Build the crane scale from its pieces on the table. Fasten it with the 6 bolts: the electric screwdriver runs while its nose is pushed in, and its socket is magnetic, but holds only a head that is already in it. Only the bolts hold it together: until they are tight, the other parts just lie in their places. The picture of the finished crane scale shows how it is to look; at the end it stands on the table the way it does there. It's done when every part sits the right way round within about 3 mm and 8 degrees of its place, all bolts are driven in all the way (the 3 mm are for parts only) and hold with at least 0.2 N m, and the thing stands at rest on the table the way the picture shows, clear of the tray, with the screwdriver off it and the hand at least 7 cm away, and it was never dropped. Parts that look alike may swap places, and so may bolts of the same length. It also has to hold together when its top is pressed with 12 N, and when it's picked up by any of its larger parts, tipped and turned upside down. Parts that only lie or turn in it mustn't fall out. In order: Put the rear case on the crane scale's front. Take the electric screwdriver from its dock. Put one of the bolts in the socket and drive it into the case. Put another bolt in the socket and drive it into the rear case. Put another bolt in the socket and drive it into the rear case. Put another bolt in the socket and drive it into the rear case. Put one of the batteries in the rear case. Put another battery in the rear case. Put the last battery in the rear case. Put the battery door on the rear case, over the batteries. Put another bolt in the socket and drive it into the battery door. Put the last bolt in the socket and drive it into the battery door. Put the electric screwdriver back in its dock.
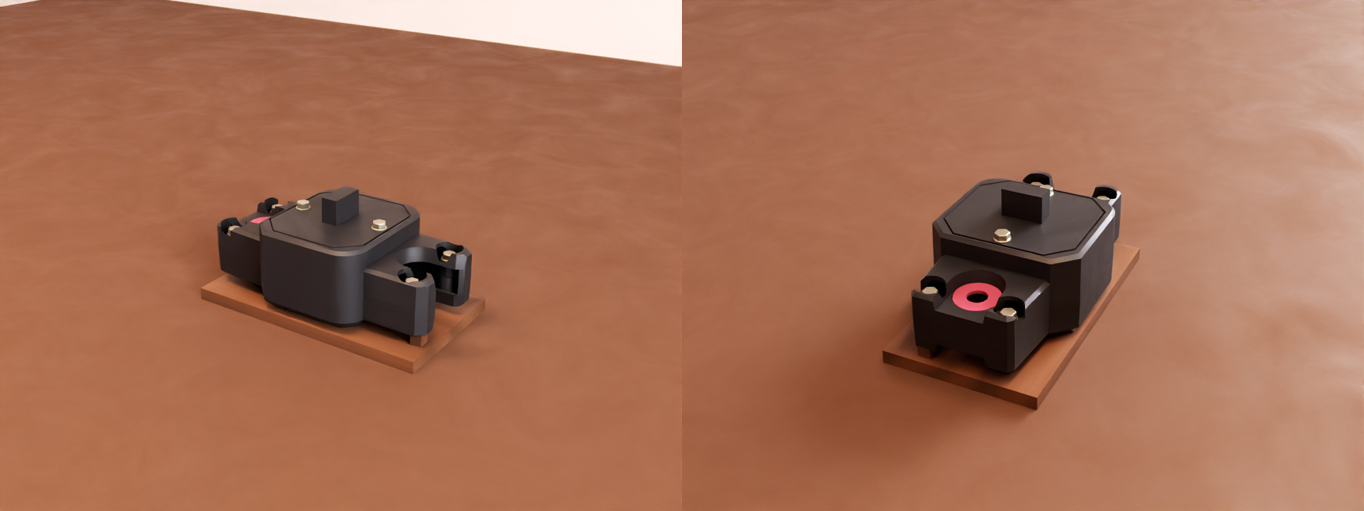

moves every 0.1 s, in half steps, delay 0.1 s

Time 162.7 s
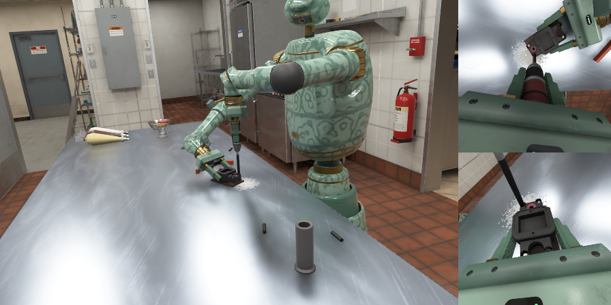C517 R489613553563549439431500428065e498555637 L502577552497600501498499600034e538520488

L502428501
R500502500502500501519 L499418502
L499418502
L500424500
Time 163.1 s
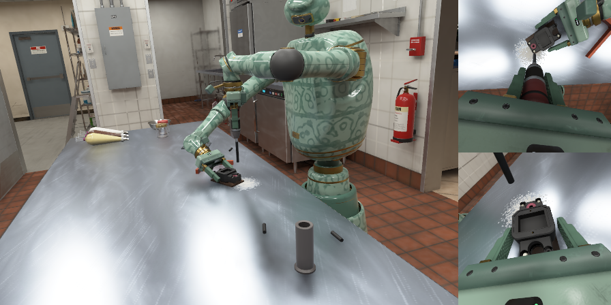C517 R489613553563549440431500428084e498556637 L501562552497600501498499600034e538511488

R497492505 L502444501
R493484510 L502462501
R484474519 L500480500
R479462528501502498500
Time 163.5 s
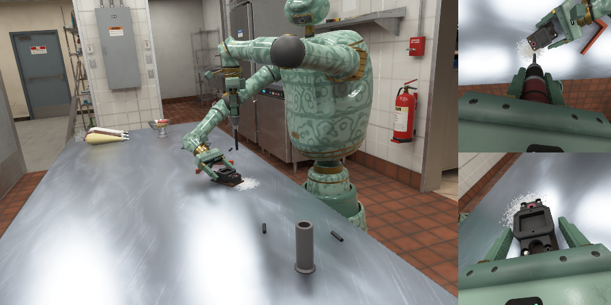C517 R488611555563550440431500428084e497555638 L502552552497600501498499600034e539502489

R472452542509508496500
R468448556521512490503 L502498501
R471454571533520483500
R474460583545530478490
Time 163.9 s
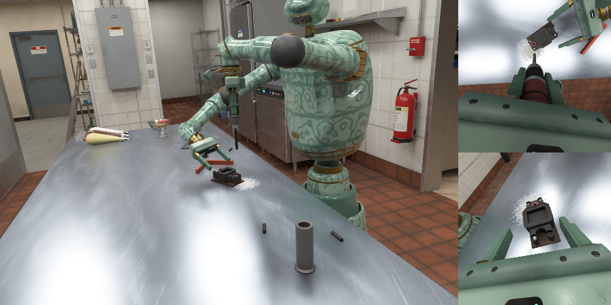C517 R482602564561553441426510433087e493549649 L501552552497600501498499600034e539502489

R476472593552538477500e481444587
R475482599555544474485
R474492606558548473500
R473498607558552473492
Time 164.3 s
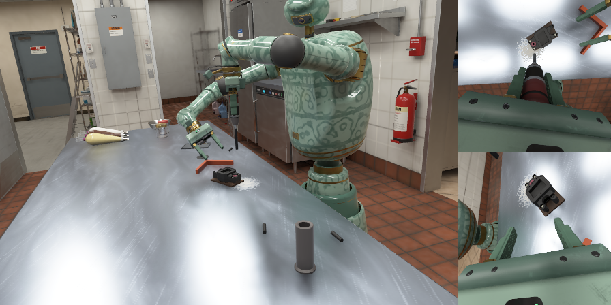C517 R475598583555564446416544467070e489538666 L501552552497600501498499600034e539502489

R475502608557554475500
R474504610556556477493
R473504612555560478500
R472504609555562480493
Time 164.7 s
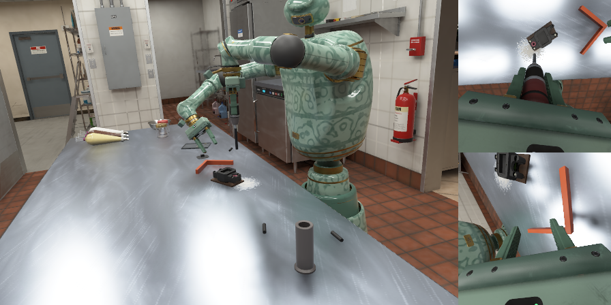C517 R469599606547575454424561521055e491529681 L501552552497600501498499600034e539502489

R472504606551564483500e517462546
R472504606548566484492
R472504609546568487500
R474504610546570489493
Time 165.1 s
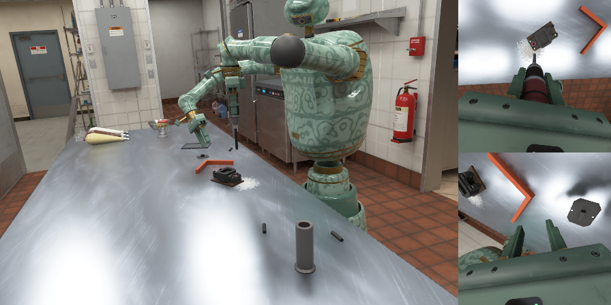C517 R462601629537585463454552572040e495522692 L501552552497600501498499600034e539502489

R474504610542570492500
R472504609541572494492
R472502609539574497500
R472502609537576498493
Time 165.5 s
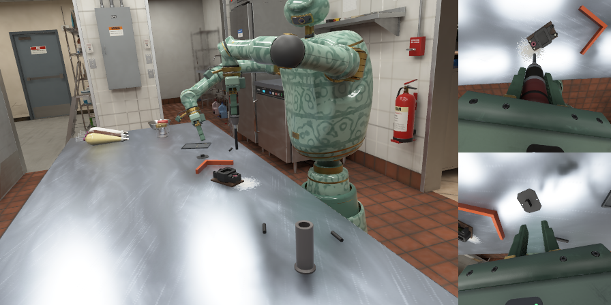C517 R457602654526593473502527596025e500518701 L501552552497600501498499600034e539502489

R472502609533576501500
R471502608531576504496
R471508608529578505500
R473516603525574508500
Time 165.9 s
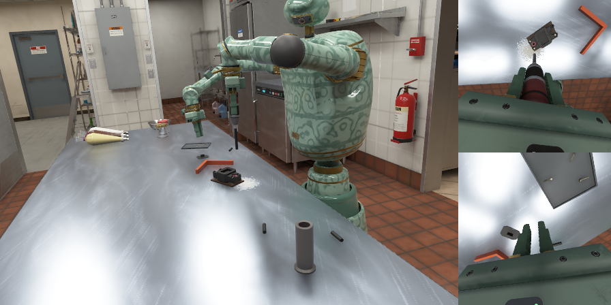C517 R452602677513598484553507585014e506516708 L501552552497600501498499600034e539502489

R474528597522568509500
R478536585518560509500
R484542564513546509500
R491544545510532507500
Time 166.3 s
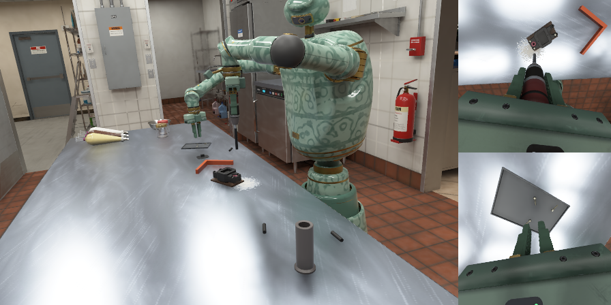C517 R448608697503600495586500551014e509518711 L502552552497600501498499600034e539502489

R495534524504516504500
R498524508
R500512500502502501500
hold
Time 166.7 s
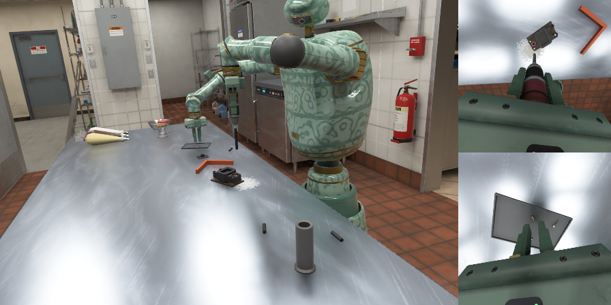C517 R447615701500600498591501542014e508522710 L501552552497600501498499600034e539502489

hold
hold
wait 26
R500500500500500500497
R502504501500490500507
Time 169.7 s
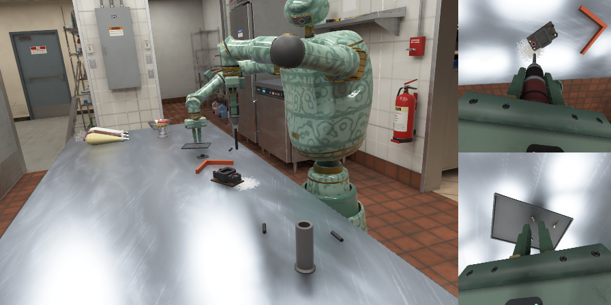C517 R447615701500600498591501541014e508522710 L501552552497600501498499600034e539502489

R502510501500478500500
R501514503500476500500
R501516503500480500500
R502514501500488500500
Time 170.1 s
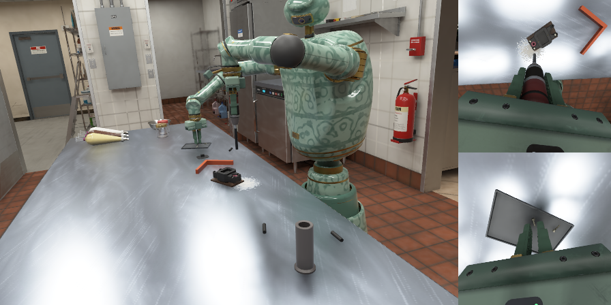C517 R447618702500600498585501553011e507523709 L501552552497600501498499600034e539502489

R502510501
R502504501499500502503
hold
hold
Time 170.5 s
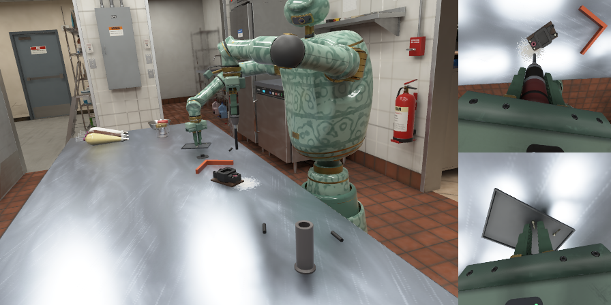C517 R447619702500600498583501556015e507524709 L502552552497600501498499600034e539502489

R500500500500500500485
hold
hold
hold
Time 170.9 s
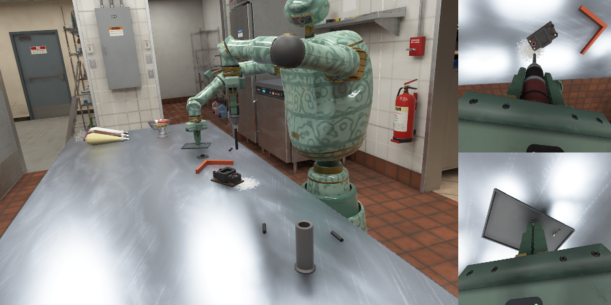C517 R447619702500600498583501556002e507524709 L502552552497600501498499600034e539502489

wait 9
R501498498
R501492498
R503482499498498499500
R504464491497492496500
R510452476494482495500
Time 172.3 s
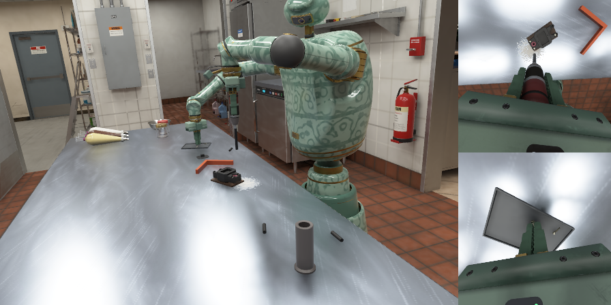C517 R447618701500600498583501556002e508523709 L501552552497600501498499600034e539502489

R518442455487468491500
R524442438479452488500
R528448420474438485500
R533460407468430484500
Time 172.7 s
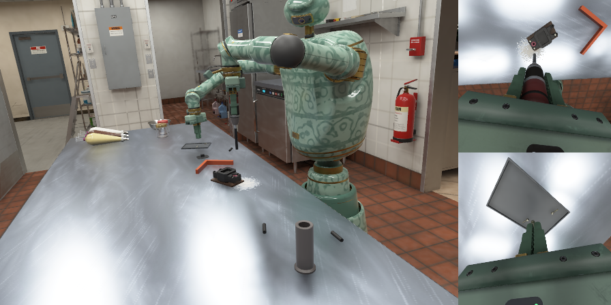C517 R449607693507599490568503573002e509519711 L502552552497600501498499600034e539502489

R537474398462424488500
R538486396456424489500e475502474
R538492396452424494500
R537494398448426497500 L502496501500498500500
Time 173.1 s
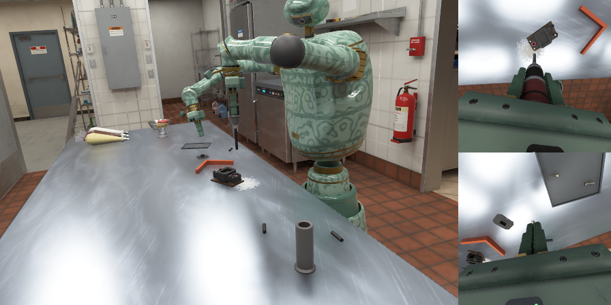C517 R456602672525593473524521595002e506518708 L502552552497600501498499600034e539502489

R538494396444428501500 L500496504500490500500
R539496394439432505500 L501498512501478498500
R539494394436434508500 L498500521500460500500
R537492398434440512500 L495502529502442501500
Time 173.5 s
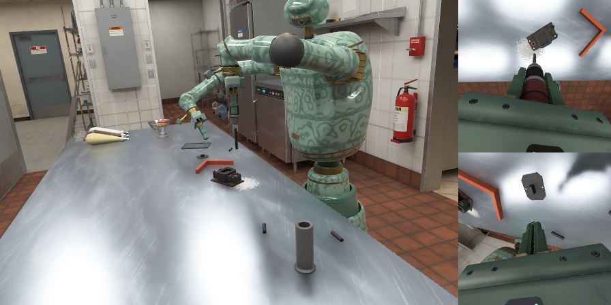C517 R464601646545577456471560575002e499525699 L501552553498600501487499599034e538500491

R537492398432444515500 L496502536502426501500
R536492400429448516500 L496500540500418500500
R536490395426450519500e485544450 L496500543500414500500
R536490397424456522500 L494502544500414500500
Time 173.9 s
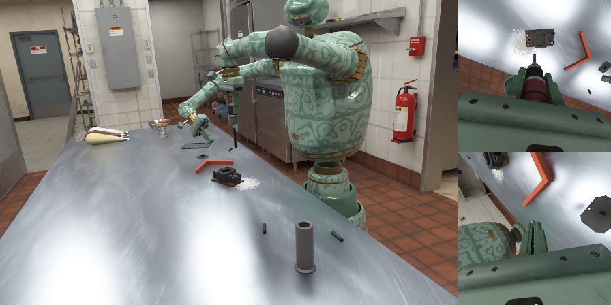C517 R471599626557561445445578530002e496531694 L499553560497600500444499583034e536496496

R536490397423462524500 L495502542500414500500
R536492400422466526500 L496502540500416500500
R535492399420470527500 L495500538499422502500
R534494401417476528500 L496498531499434502500
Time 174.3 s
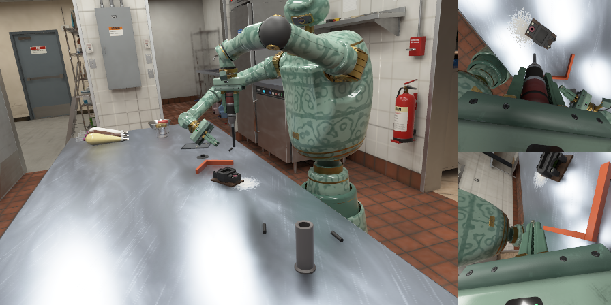C517 R478595605567538436432567469002e494541683 L496554569498600498406499535034e533488506

R533496402419482529500 L497498523502454501500
R533498407424488527500 L500498513502472501500
R538502414436494522500
R543502423449496517500 L502498501500496500500
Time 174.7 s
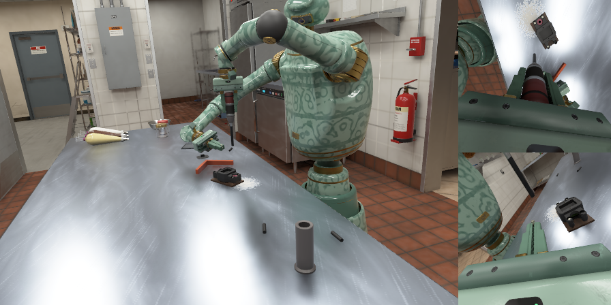C517 R485593585571513431430523432002e496554668 L495554574498600498400498499034e532484511

R543500436470498512500 L502498501
R537500452486500506500e507512481
R529500468
R520500483
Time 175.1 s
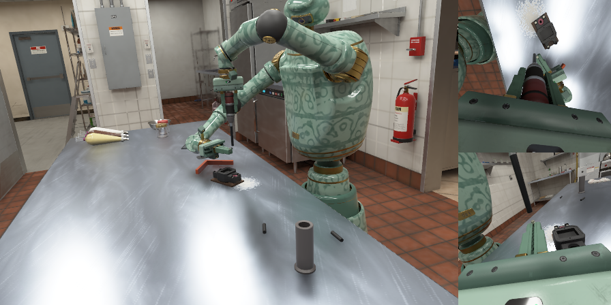C517 R494593572572501431431499428002e499561659 L495554574498600498400498497034e532484512

R510500494
hold
hold
hold
hold
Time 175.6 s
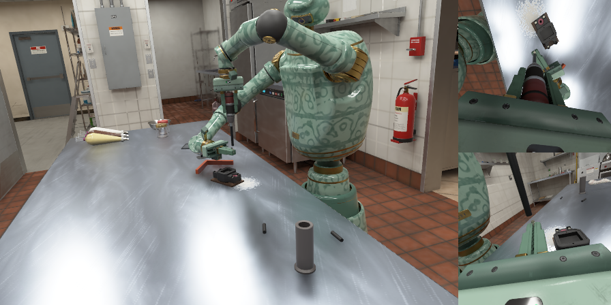C517 R496593570572501430430499428002e499561659 L495554574498600498400498497034e532484512

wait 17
L501500498
L502504496
L503508495
L503510495
L502508496
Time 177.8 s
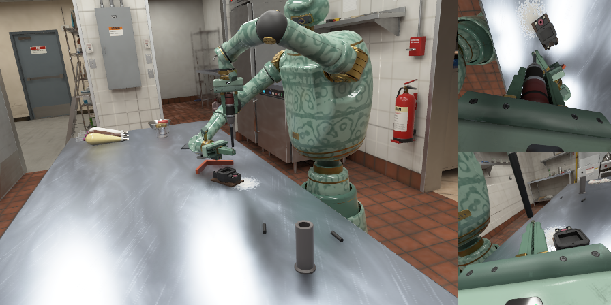C517 R496593570572501430430499428002e499561659 L495556573499600498400498497034e532485511

L503506499
L502502501
L499500502
hold
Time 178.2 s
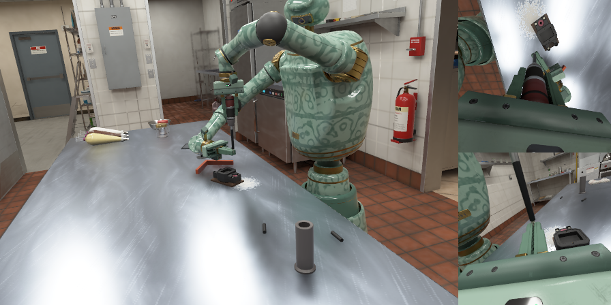C517 R496593570572502430430499428002e499561659 L495557573498600498400498497034e532485511

L499500502
L501500503
L501500503
L499500502500522500500
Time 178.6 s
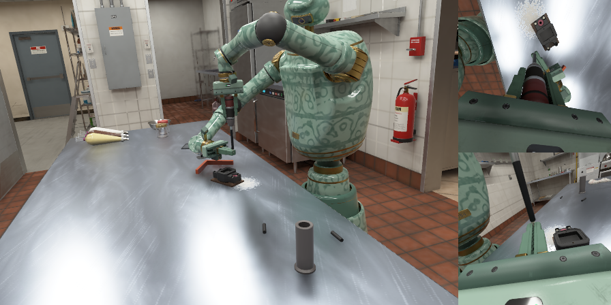C517 R496593570572502430430499428002e499561659 L494557573499600497400499497034e532486511

L500500500500556500500
L501500498501578503500e494530486
R503496499498500499500e501500498 L501500498501586503500
L500500500500586500500
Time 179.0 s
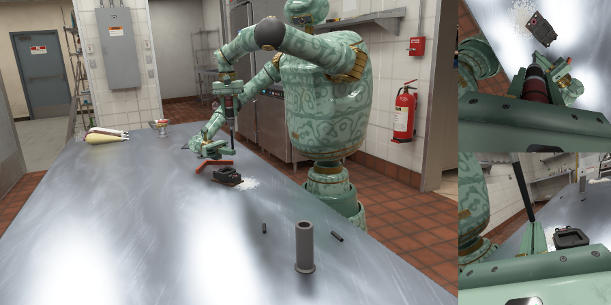C517 R496593570572502430430499428002e499561659 L495557574498600498405498530034e531489510

L499498502500586500500
L502502501502586501500
L500500500502586501500
L500500500501586503500
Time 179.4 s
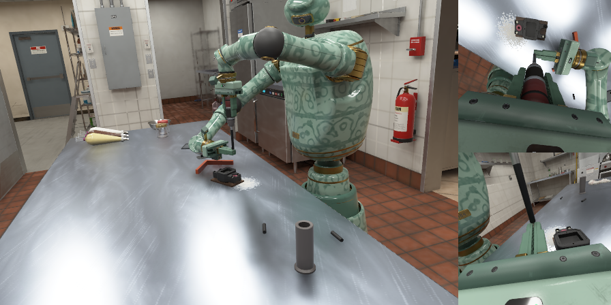C517 R497593570572501430430499428001e499561659 L496558574497600499441499581034e529497507

L501500503502586501500
L499500502502564501500
L499500502502532501500
hold
